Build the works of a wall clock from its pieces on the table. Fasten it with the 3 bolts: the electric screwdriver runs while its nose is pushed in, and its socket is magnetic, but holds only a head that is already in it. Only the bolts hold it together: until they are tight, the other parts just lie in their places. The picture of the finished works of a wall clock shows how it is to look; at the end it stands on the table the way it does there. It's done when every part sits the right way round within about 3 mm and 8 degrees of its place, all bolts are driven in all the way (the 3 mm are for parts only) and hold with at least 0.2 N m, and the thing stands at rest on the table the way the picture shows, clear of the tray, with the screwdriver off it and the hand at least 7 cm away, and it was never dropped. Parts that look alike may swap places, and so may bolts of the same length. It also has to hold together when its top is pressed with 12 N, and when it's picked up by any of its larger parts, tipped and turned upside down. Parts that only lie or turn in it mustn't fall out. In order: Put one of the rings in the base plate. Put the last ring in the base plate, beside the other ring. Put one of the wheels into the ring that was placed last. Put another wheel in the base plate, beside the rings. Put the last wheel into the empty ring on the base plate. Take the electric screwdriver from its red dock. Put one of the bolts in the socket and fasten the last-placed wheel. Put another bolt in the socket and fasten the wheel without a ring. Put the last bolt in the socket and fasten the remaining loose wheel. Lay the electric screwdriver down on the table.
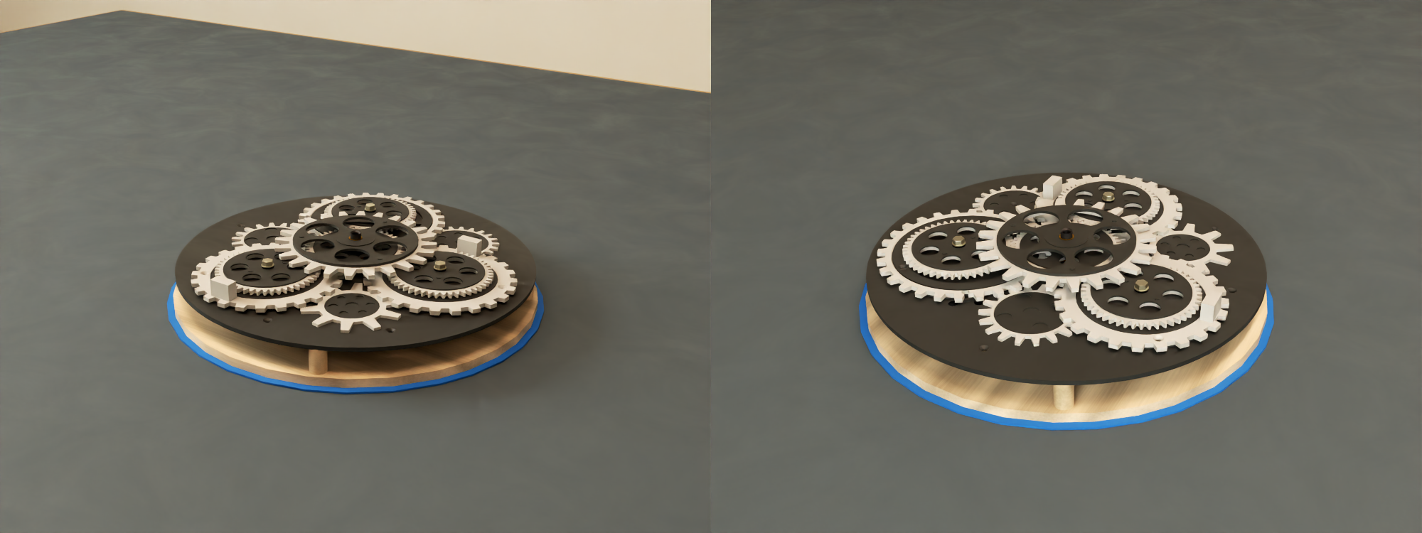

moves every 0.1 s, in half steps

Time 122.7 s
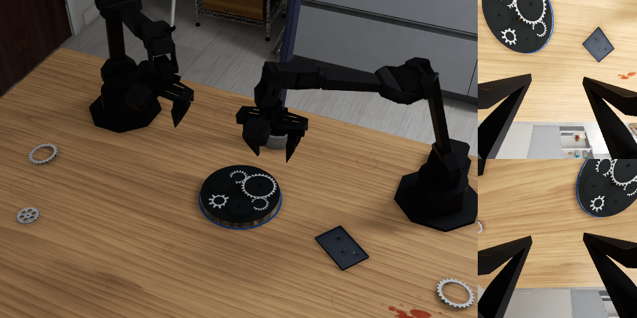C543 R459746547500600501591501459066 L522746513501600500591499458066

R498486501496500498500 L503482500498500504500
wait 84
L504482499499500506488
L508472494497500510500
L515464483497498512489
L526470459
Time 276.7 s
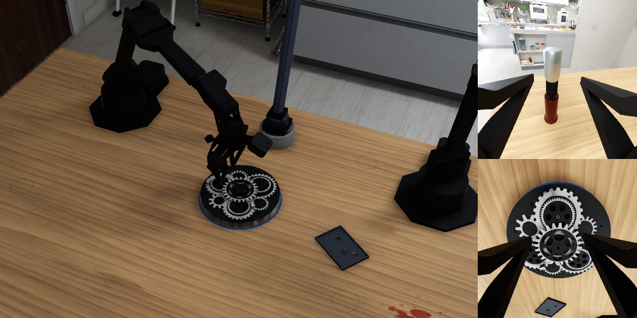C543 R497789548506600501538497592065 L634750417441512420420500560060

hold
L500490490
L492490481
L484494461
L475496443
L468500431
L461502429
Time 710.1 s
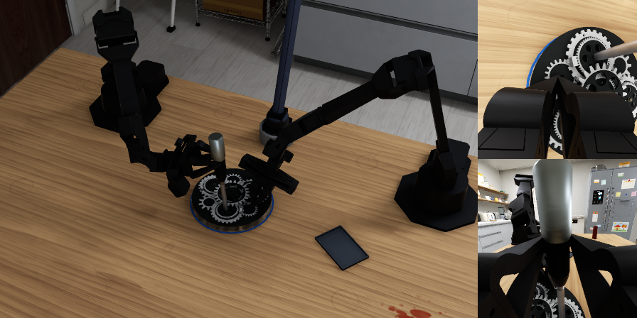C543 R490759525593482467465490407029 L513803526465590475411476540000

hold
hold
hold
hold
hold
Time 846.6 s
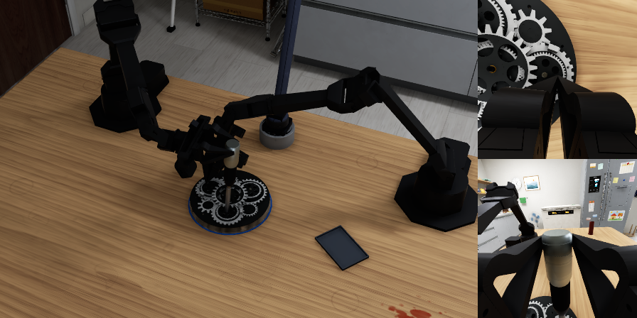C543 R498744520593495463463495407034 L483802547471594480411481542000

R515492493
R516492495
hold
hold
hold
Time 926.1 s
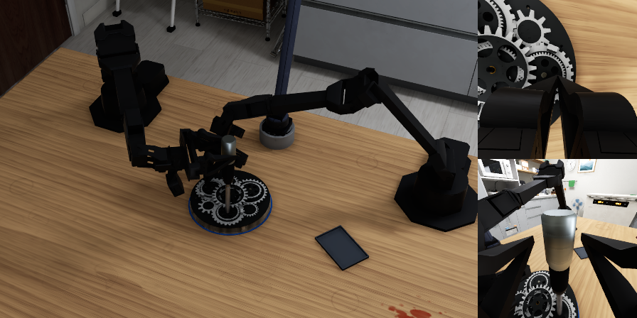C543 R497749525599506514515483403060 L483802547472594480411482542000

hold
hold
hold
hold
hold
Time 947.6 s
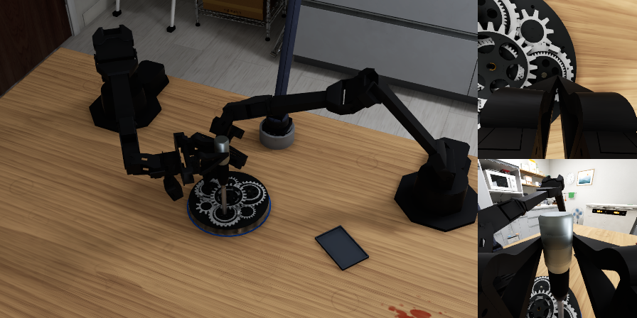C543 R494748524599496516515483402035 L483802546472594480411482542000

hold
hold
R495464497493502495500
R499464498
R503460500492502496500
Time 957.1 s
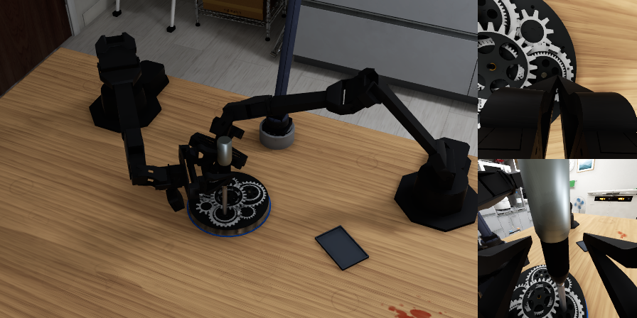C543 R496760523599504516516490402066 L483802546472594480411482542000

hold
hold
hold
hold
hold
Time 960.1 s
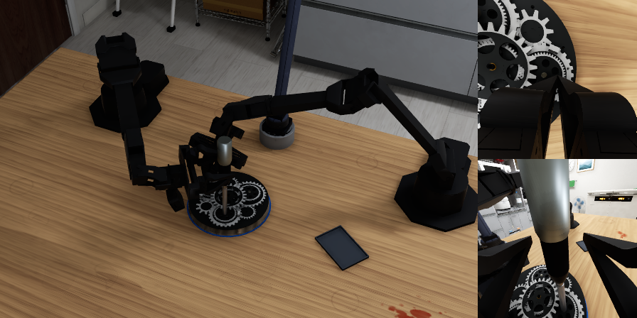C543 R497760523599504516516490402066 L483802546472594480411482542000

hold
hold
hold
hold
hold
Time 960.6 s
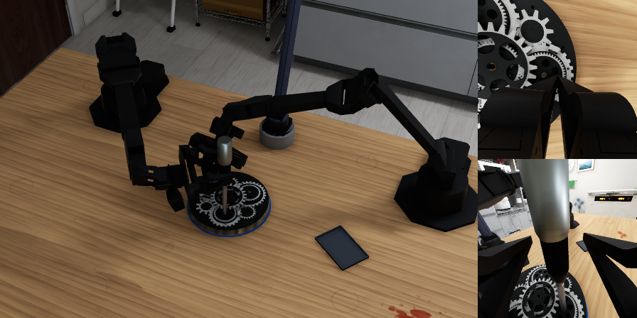C543 R497760523599504516516490402066 L483802546472594480411482542000

hold
hold
hold
hold
hold
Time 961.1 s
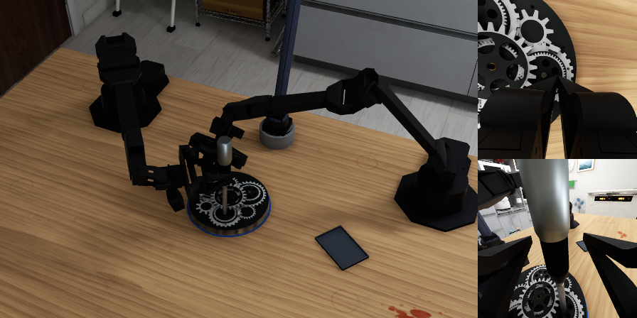C543 R497760523599504516516490402066 L483802546472594480411482542000

hold
hold
hold
hold
hold
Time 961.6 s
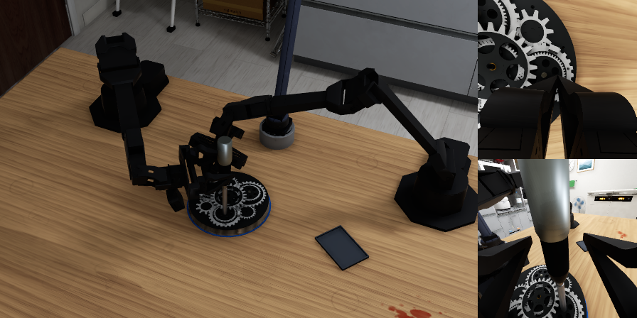C543 R497760523599504516516490402066 L483802546472594480411482542000

hold
hold
hold
hold
hold
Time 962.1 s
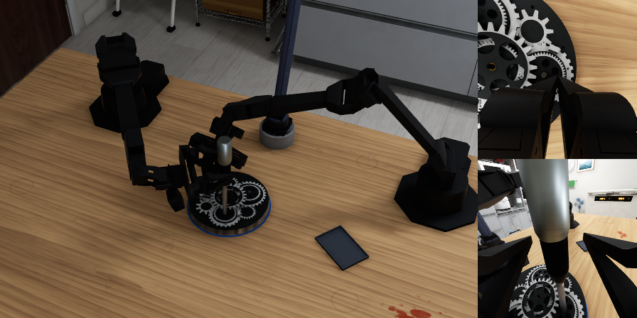C543 R497760523599504516516490402066 L483802546472594480411482542000

hold
hold
hold
hold
hold
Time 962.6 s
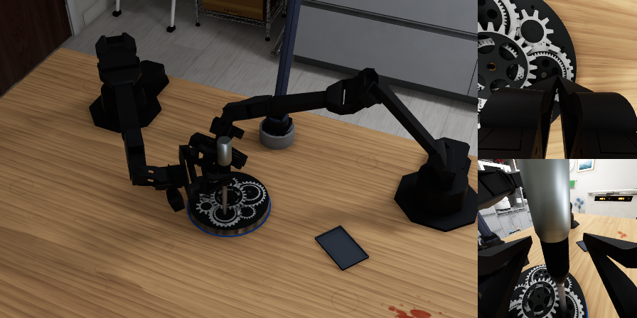C543 R497760523599504516516490402066 L483802546472594480411482542000

hold
hold
hold
hold
hold
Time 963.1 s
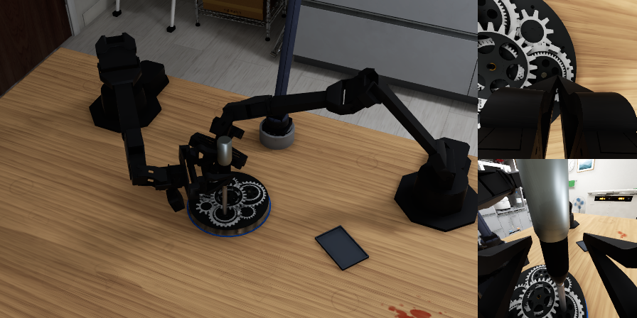C543 R497760523599504516516490402066 L483802546472594480411482542000

hold
hold
hold
hold
hold
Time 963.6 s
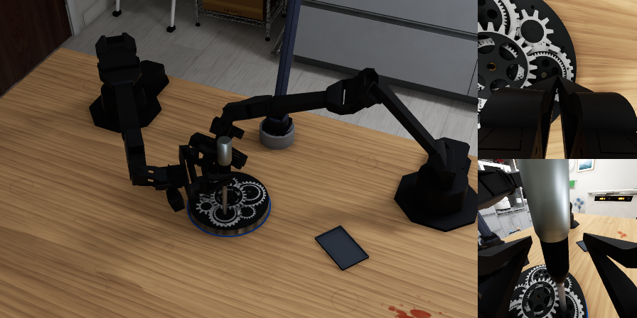C543 R497760523599504516516490402066 L483802546472594480411482542000

hold
hold
hold
hold
hold
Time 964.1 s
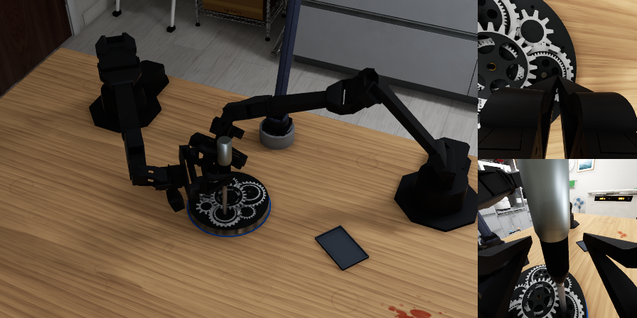C543 R497760523599504516516490402066 L483802546472594480411482542000

hold
hold
hold
hold
hold
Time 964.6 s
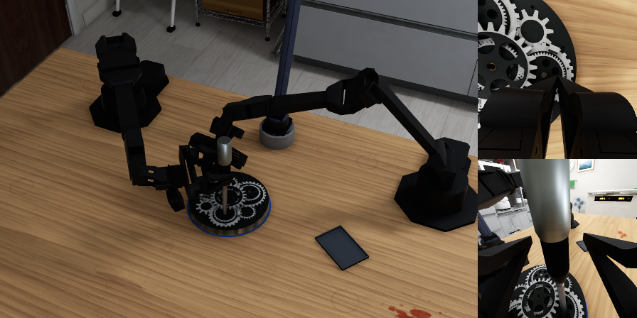C543 R497760523599504516516490402066 L483802546472594480411482542000

hold
hold
hold
hold
hold
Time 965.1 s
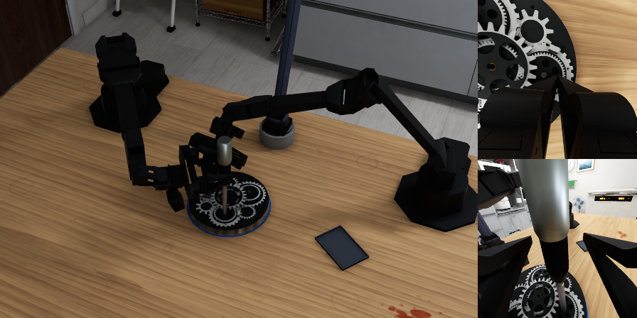C543 R497760523599504516516490402066 L483802546472594480411482542000

hold
hold
hold
hold
hold
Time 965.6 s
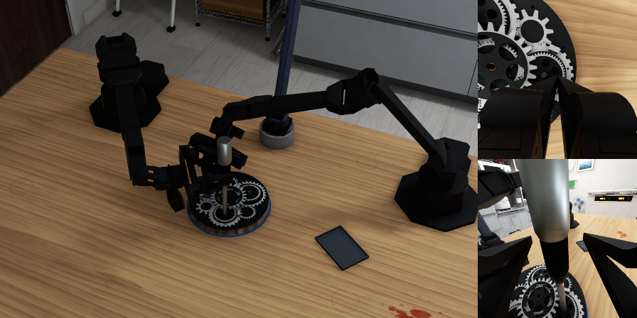C543 R497760523599504516516490402066 L483802546472594480411482542000

hold
hold
hold
hold
hold
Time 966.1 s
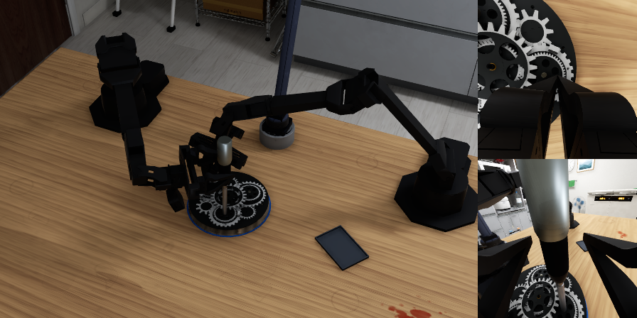C543 R497760523599504516516490402066 L483802546472594480411482542000

hold
hold
hold
hold
hold
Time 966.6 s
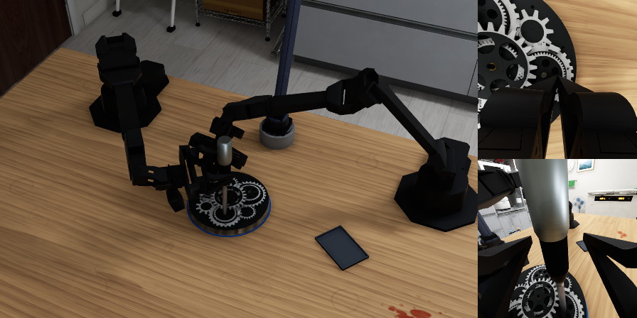C543 R497760523599504516516490402066 L483802546472594480411482542000

hold
hold
hold
hold
hold
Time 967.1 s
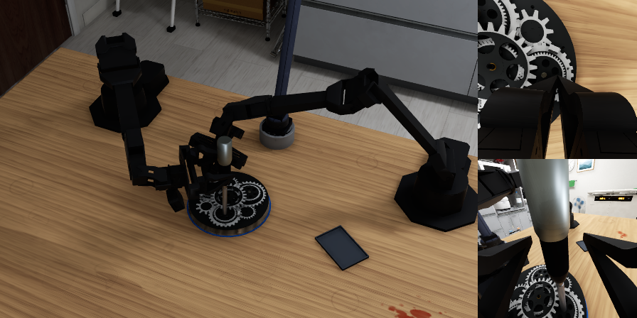C543 R497760523599504516516490402066 L483802546472594480411482542000

hold
hold
hold
hold
hold
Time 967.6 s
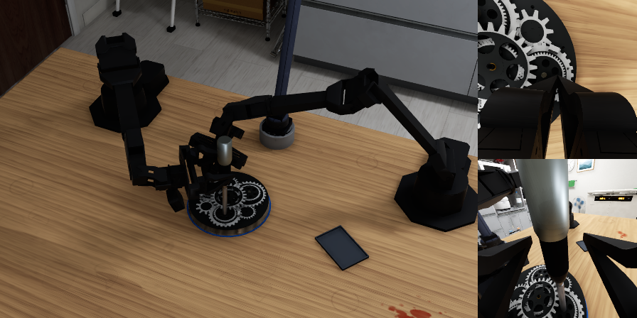C543 R497760523599504516516490402066 L483802546472594480411482542000

hold
hold
hold
hold
hold
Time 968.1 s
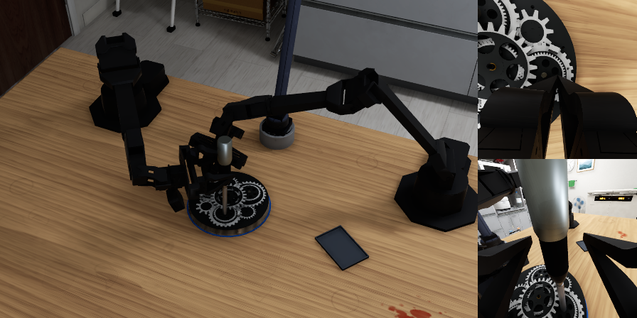C543 R497760523599504516516490402066 L483802546472594480411482542000

hold
hold
hold
hold
hold
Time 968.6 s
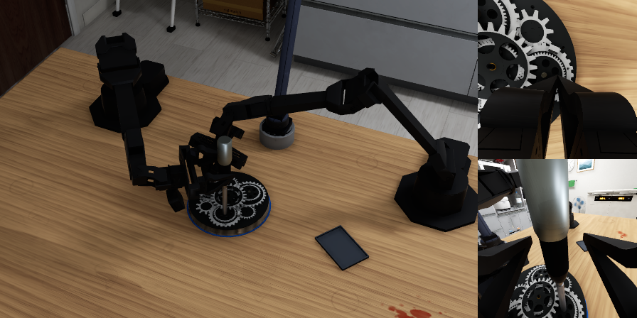C543 R497760523599504516516490402066 L483802546472594480411482542000

hold
hold
hold
hold
hold
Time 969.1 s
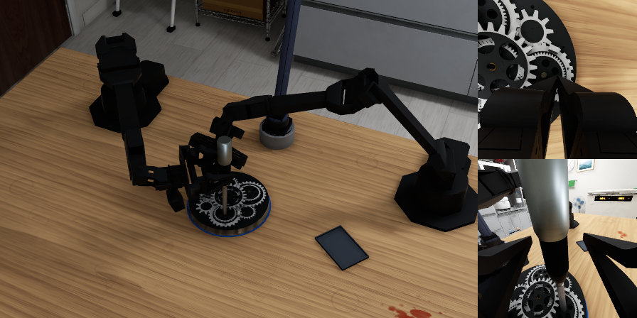C543 R497760523599504516516490402066 L483802546472594480411482542000

hold
hold
hold
hold
hold
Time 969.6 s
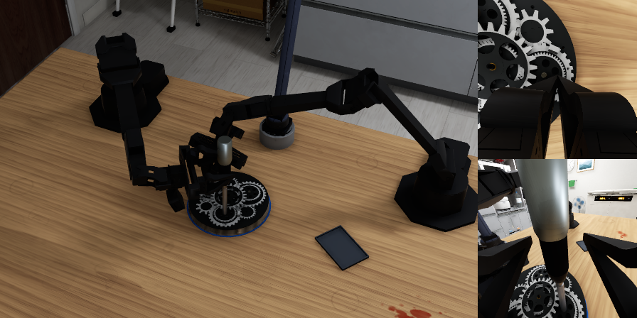C543 R497760523599504516516490402066 L483802546472594480411482542000

hold
hold
hold
hold
hold
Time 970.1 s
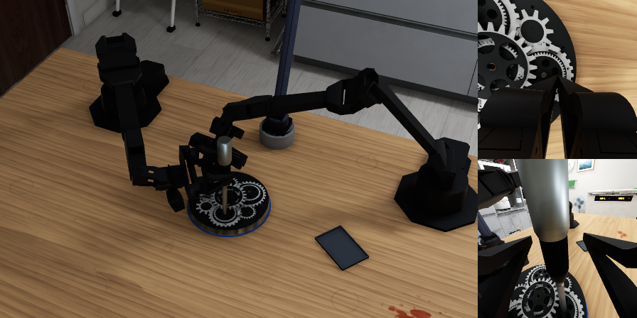C543 R497760523599504516516490402066 L483802546472594480411482542000

L527574504
hold
hold
hold
hold
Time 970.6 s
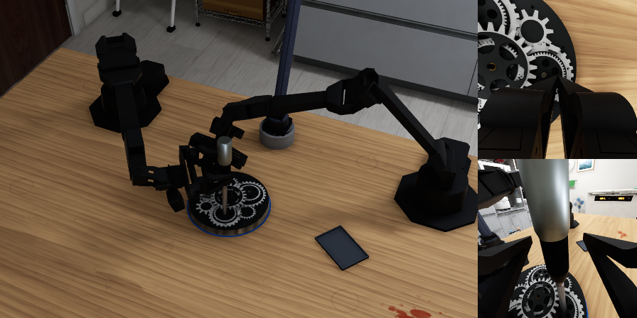C543 R497760523599504516516490402066 L483802546472594480411482542000

hold
hold
hold
hold
hold
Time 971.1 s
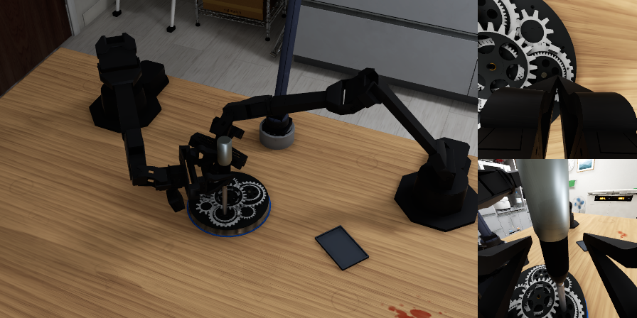C543 R497761523599504516516490402066 L483802546472594480411482542000

hold
hold
hold
hold
hold
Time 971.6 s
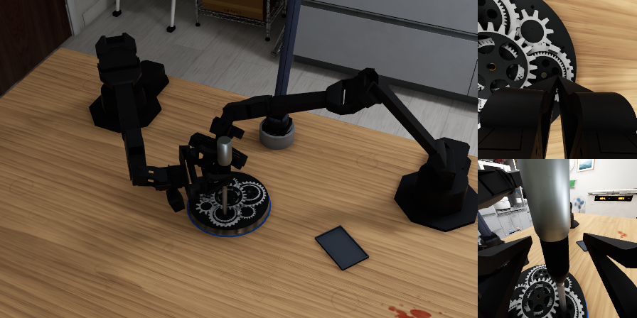C543 R497761523599504516516490402066 L483802546471594480411482542000

hold
hold
hold
hold
hold
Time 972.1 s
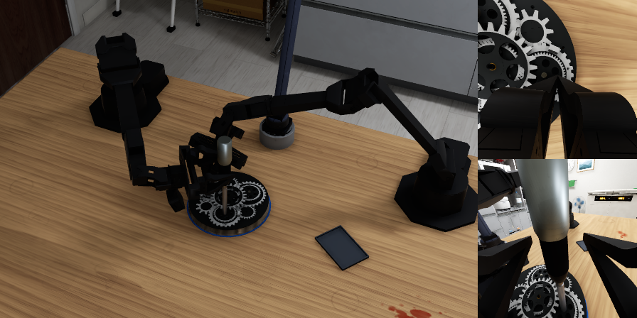C543 R497761523599504516516490402066 L483802546471594480411482542000

hold
hold
hold
hold
hold
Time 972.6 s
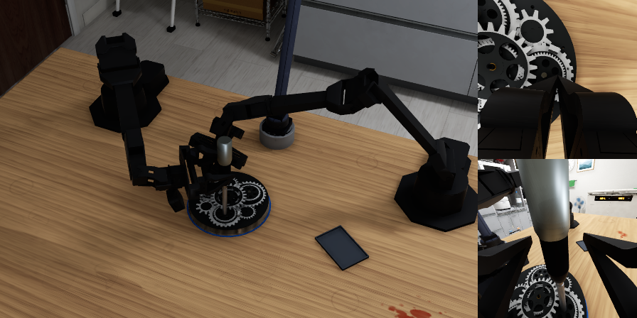C543 R497761523599504516516490402066 L483802546471594480411482542000

hold
hold
hold
hold
hold
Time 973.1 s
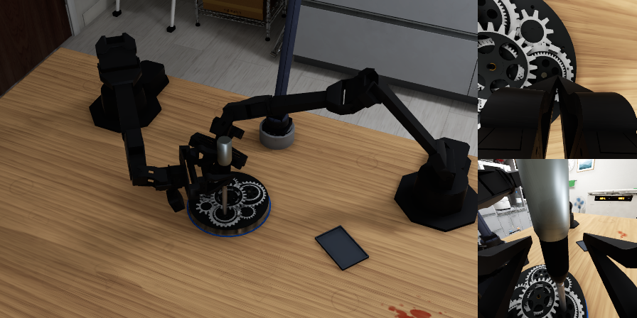C543 R497761523599504516516490402066 L483802546471594480411482542000

hold
hold
hold
hold
hold
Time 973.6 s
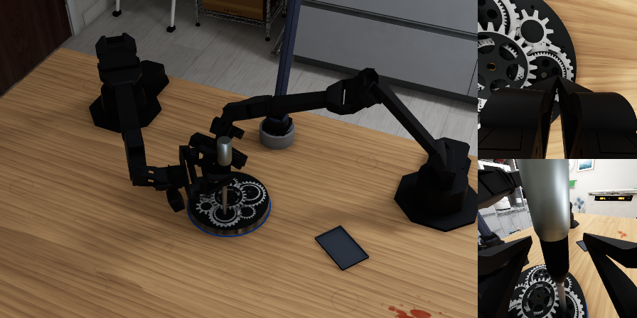C543 R497761523599504516516490402066 L483802546471594480411482542000

hold
hold
hold
hold
hold
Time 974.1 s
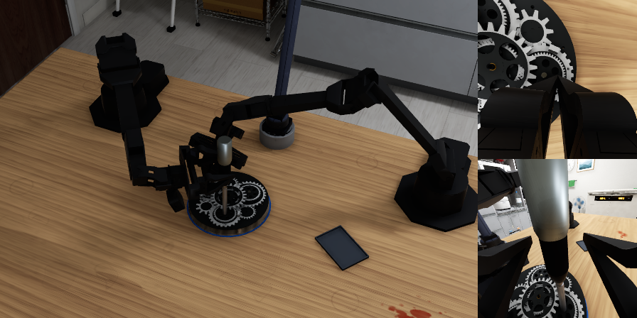C543 R497761523599504516516490402066 L483802546471594480411482542000

hold
hold
hold
hold
hold
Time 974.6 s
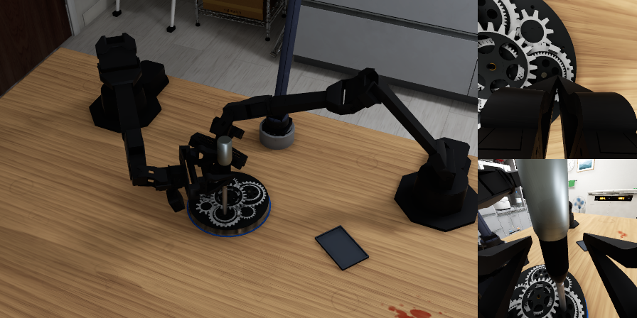C543 R497761523599504516516490402066 L483802546471594480411482542000

hold
hold
hold
hold
hold
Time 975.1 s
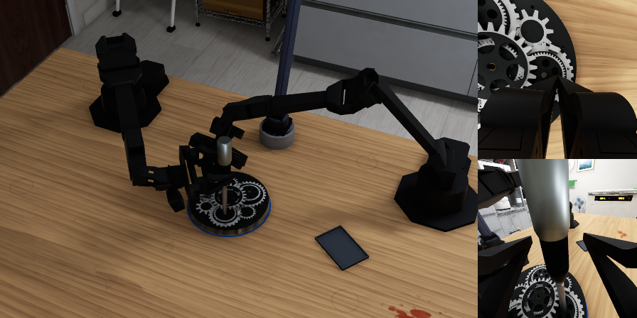C543 R497761523599504516516490402066 L483802546471594480411482542000

hold
hold
hold
hold
hold
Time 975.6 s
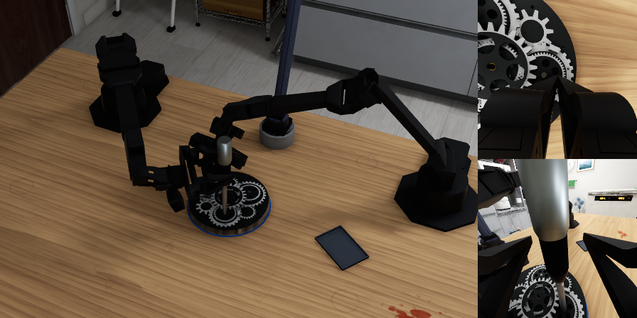C543 R497761523599504516516490402066 L483802546471594480411482542000

hold
hold
hold
hold
hold
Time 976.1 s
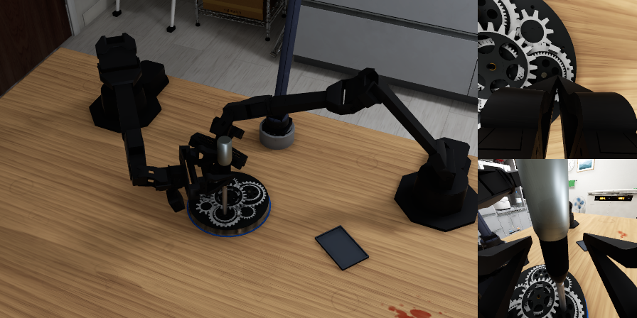C543 R497761523599504516516490402066 L483802546471594480411482542000

hold
hold
hold
hold
hold
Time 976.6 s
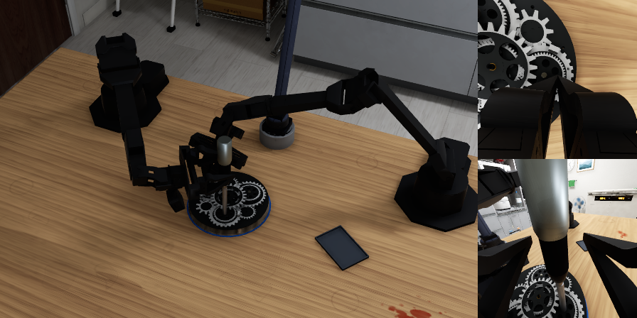C543 R497761523599504516516490402066 L483802546471594480411482542000

hold
hold
hold
hold
hold
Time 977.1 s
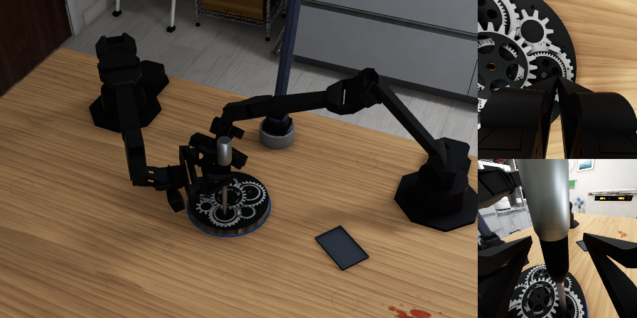C543 R497761523599504516516490402066 L483802546471594480411482542000

hold
hold
hold
hold
hold
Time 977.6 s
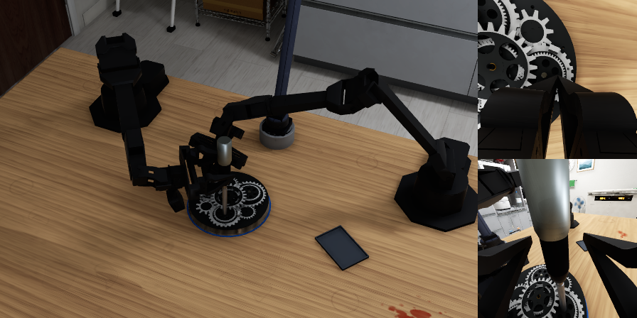C543 R497761523599504516516490402066 L483802546471594480411482542000

hold
hold
hold
hold
hold
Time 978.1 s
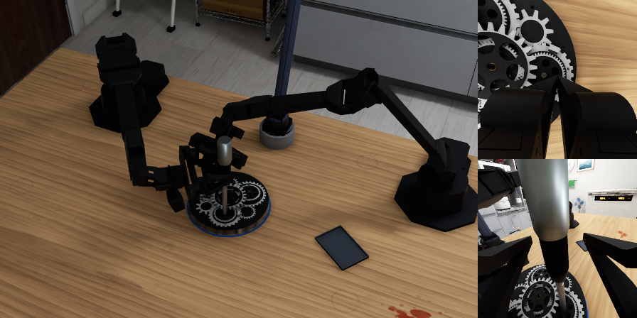C543 R497761523599504516516490402066 L483802546471594480411482542000

hold
hold
hold
hold
hold
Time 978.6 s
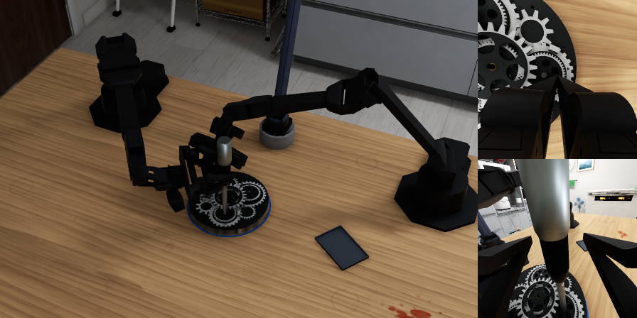C543 R497761523599504516516490402066 L483802546471594480411482542000

hold
hold
hold
hold
hold
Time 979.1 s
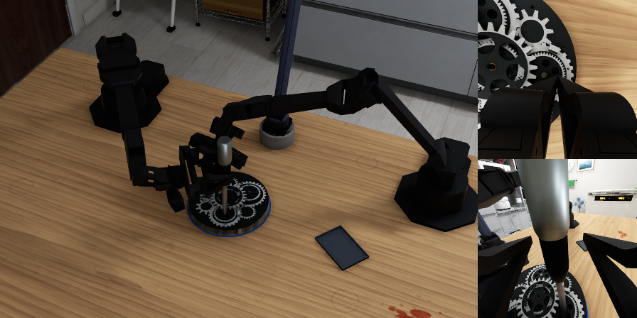C543 R497761523599504516516490402066 L483802546471594480411482542000

hold
hold
hold
hold
hold
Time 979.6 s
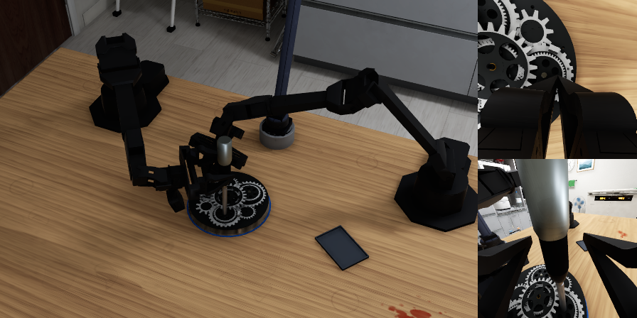C543 R497761523599504516516490402066 L483802546471594480411482542000

hold
hold
hold
hold
hold
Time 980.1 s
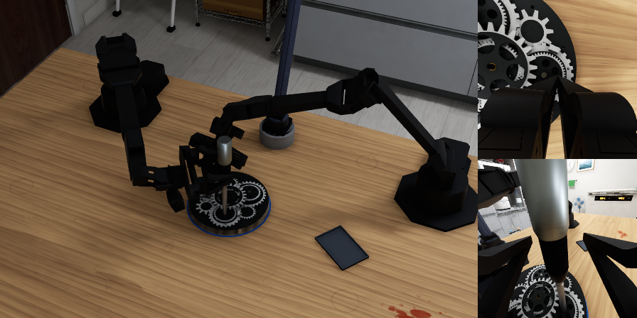C543 R497761523599504516516490402066 L483802546471594480411482542000

hold
hold
hold
hold
hold
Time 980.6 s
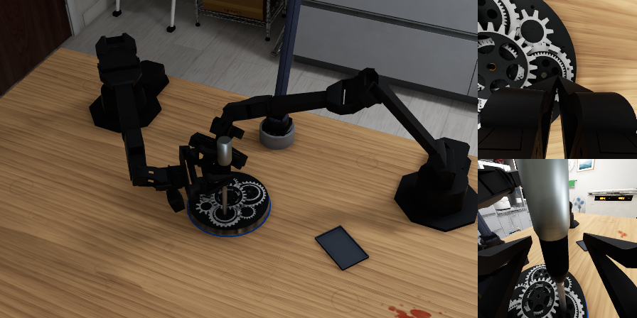C543 R497761523599504516516490402066 L483802546471594480411482542000

hold
hold
hold
hold
hold
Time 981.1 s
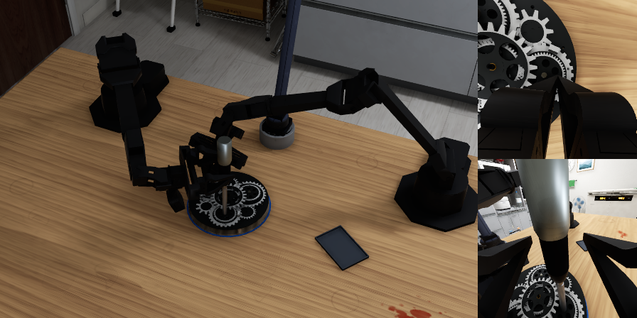C543 R497761523599504516516490402066 L483802546471594480411482542000

hold
hold
hold
hold
hold
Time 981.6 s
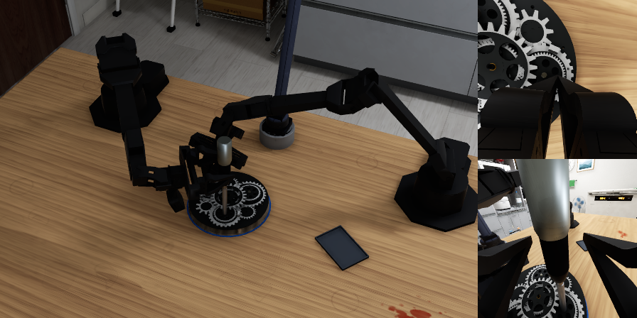C543 R497761523599504516516490402066 L483802546471594480411482542000

hold
hold
hold
hold
hold
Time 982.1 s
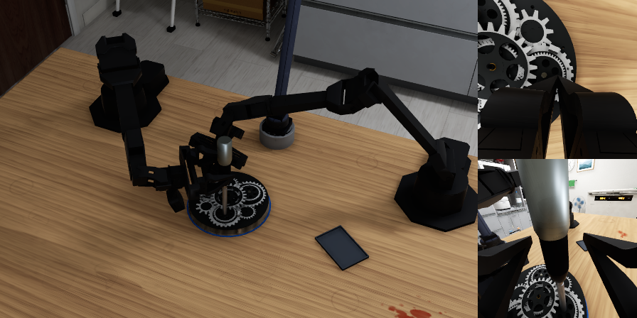C543 R497761523599504516516490402066 L483802546471594480411482542000

hold
hold
hold
hold
hold
